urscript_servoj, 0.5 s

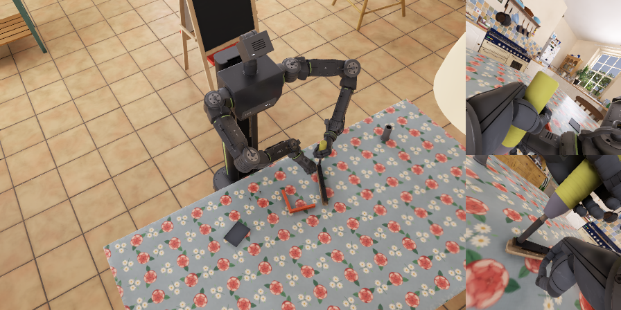R joints 70 4 -116 99 15 -64 96, 413 132 794, 12 7 -99, 86 50 14, 0, tips 14 33 90, 16 41 91, 5 38 53, -9 36 47, -19 35 43. L joints 73 72 -120 115 55 31 83, 410 148 937, -8 -97 -22, -99 10 -8, 0, tips 14 -36 101, 18 -40 105, 5 -36 101, -10 -38 103, -23 -40 91. Torso joints 735. Base. Camera 1294 -691 2513, -55 25 -80, 49 87 -6
servoj([1.2233, 0.0660, -2.0282, 1.7231, 0.2533, -1.1137, 1.6823]) # right
rq_move(255) # right
set_thumb([0.014, 0.033, 0.090]) # right
set_index([0.016, 0.041, 0.091]) # right
set_middle([0.005, 0.038, 0.053]) # right
set_ring([-0.009, 0.036, 0.047]) # right
set_little([-0.019, 0.035, 0.043]) # right
servoj([1.2778, 1.2619, -2.0960, 2.0097, 0.9608, 0.5407, 1.4492]) # left
rq_move(255) # left
set_thumb([0.014, -0.036, 0.101]) # left
set_index([0.018, -0.040, 0.105]) # left
set_middle([0.005, -0.036, 0.101]) # left
set_ring([-0.010, -0.038, 0.103]) # left
set_little([-0.023, -0.040, 0.091]) # left
set_torso([0.735])
set_base([0.000, 0.000, 0.0000])

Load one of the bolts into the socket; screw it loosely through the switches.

servoj([1.2228, 0.0670, -2.0286, 1.7213, 0.2530, -1.1108, 1.6822]) # right
rq_move(254) # right
set_thumb([0.015, 0.038, 0.088]) # right
set_index([0.017, 0.037, 0.089]) # right
set_little([-0.018, 0.035, 0.043]) # right
servoj([1.4875, 1.1497, -2.1903, 1.9781, 0.9034, 0.2659, 1.7782]) # left
set_thumb([0.016, -0.058, 0.090]) # left
set_index([0.015, -0.014, 0.088]) # left
set_middle([0.004, -0.033, 0.099]) # left
set_little([-0.024, -0.036, 0.090]) # left
set_base([0.000, 0.000, 0.0004])
